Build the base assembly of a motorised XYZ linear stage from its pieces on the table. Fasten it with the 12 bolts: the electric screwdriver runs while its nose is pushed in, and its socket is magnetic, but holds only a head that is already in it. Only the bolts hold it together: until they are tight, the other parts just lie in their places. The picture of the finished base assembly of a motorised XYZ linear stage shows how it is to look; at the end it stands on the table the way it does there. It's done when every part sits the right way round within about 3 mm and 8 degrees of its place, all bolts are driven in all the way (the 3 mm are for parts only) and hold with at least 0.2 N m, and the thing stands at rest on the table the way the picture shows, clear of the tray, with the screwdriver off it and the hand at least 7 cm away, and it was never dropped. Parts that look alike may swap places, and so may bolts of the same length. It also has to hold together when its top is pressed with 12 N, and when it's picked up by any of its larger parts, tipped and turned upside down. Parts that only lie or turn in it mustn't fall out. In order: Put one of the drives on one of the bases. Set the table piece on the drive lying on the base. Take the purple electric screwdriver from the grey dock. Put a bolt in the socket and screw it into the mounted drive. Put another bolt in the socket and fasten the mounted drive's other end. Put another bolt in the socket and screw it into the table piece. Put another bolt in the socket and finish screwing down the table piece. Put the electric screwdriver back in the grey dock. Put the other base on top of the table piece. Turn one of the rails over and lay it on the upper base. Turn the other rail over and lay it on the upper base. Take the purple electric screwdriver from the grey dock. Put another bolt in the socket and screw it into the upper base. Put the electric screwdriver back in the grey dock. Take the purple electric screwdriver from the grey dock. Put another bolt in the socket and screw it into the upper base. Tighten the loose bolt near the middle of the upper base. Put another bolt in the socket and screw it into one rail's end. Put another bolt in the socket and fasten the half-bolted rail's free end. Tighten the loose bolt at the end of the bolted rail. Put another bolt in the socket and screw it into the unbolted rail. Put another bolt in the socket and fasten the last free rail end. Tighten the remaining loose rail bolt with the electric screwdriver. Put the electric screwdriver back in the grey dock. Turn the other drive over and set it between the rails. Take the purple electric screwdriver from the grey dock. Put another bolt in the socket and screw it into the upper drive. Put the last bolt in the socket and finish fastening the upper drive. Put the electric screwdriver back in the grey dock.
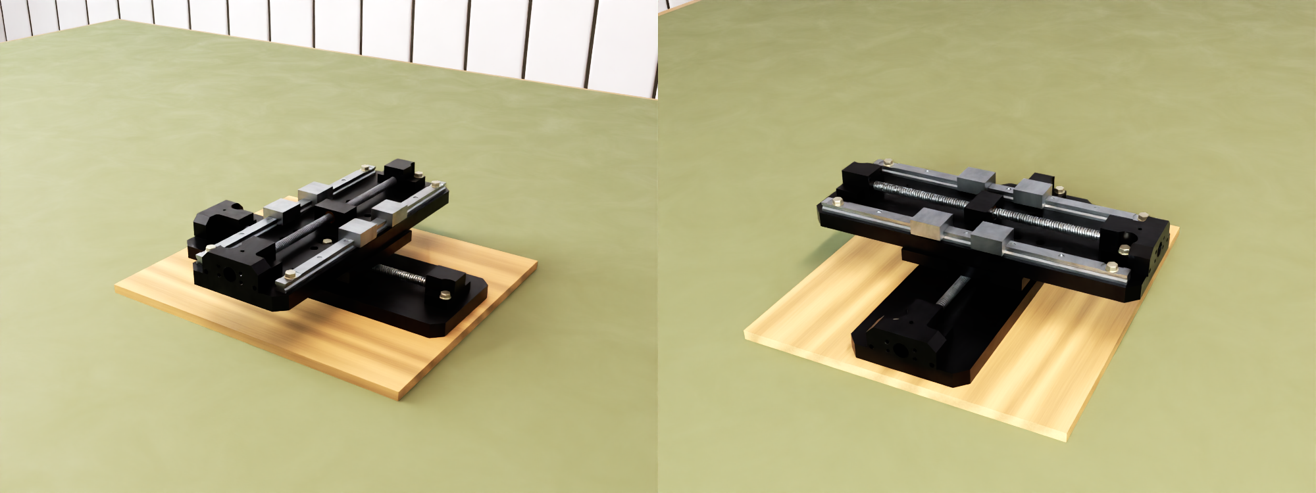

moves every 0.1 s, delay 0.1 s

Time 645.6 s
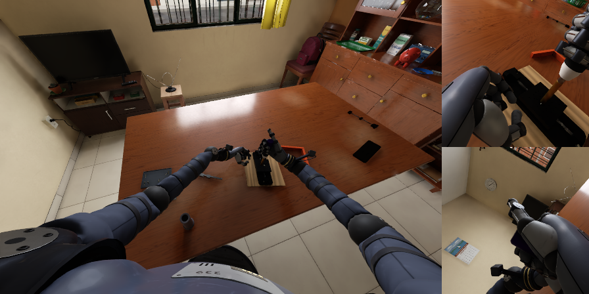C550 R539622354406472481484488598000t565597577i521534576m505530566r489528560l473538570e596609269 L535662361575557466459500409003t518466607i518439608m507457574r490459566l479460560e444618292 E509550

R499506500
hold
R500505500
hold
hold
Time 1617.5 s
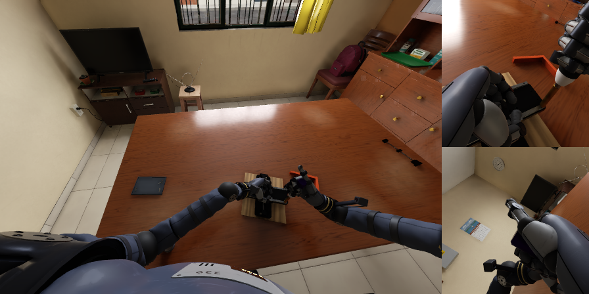C550 R554618304405474481483490598000t567596578i521533576m505529566r489527560l473535569e631576249 L552655312572561467459500409003t517466606i518440608m506457574r490460566l479461560e440632261 E509550

hold
hold
R500504499
hold
hold
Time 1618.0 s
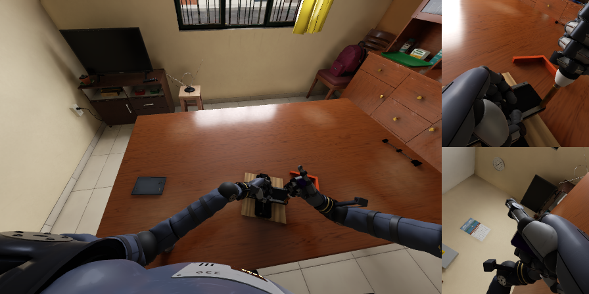C550 R554618304405474481483490598000t567596578i521533576m505529566r489527560l473535569e631576249 L552655312572561467459500409003t517466606i518440608m506457574r490460566l479461560e440632261 E509550

hold
hold
hold
hold
hold
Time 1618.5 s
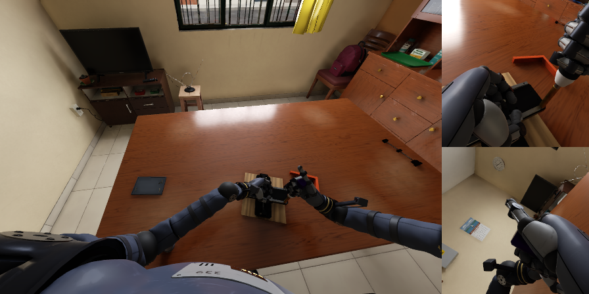C550 R554618304405474481483490598000t567596578i521533576m505529566r489527560l473535569e631576249 L552655312572562467459500409003t517466606i518440608m506457574r490460566l479461560e440632261 E509550

R500503500
R500504500
hold
hold
hold
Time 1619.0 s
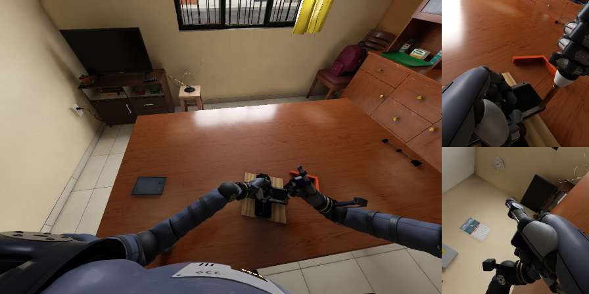C550 R554619304405474481483490598000t567596578i521533576m505529566r489527560l473535569e630576249 L552655312572562467459500409003t517466606i518440608m506457574r490460566l479461560e440632261 E509550

hold
hold
hold
hold
hold
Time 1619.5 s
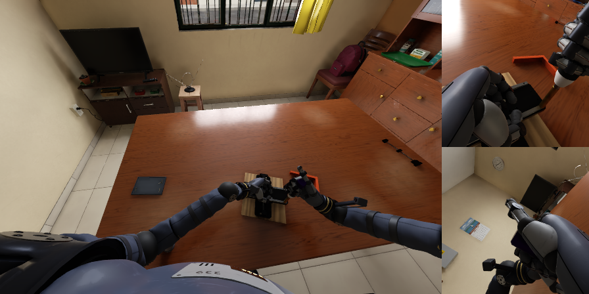C550 R554619304405474481483490598000t567596578i521533575m505529565r489527559l473535569e630576249 L552655312572562467459500409003t517466606i518440608m506457574r490460566l479461560e440632261 E509550

Rm500503494l500501496
hold
R501504500
hold
hold
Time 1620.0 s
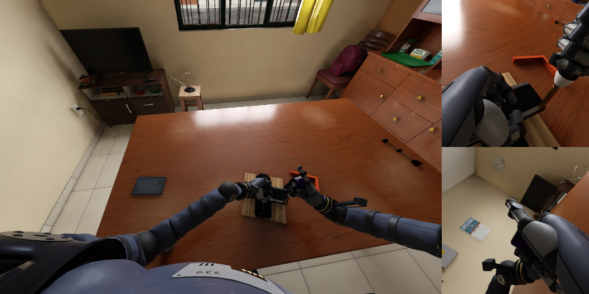C550 R554619304405474480483490598000t567596578i521533576m505529565r489527559l473535569e630576249 L552655312572562467459500409003t517466606i518440608m506457574r490460566l479461560e440632261 E509550

hold
hold
R501503499
R501502499
R502500499
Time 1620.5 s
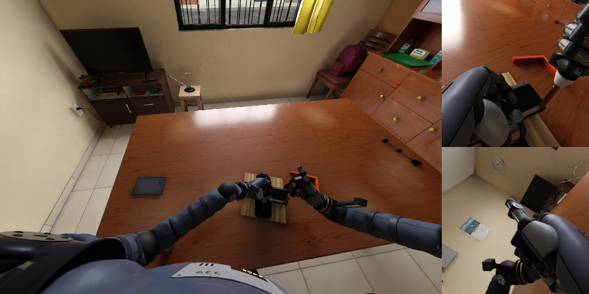C550 R554619304405474481483490598000t567596578i521533576m505529565r489527559l473535569e630576249 L552655312572561467459500409003t517466606i518440608m506457574r490460566l479461560e440632261 E509550

R502498500
R502498500
R501499500
L500500500
hold
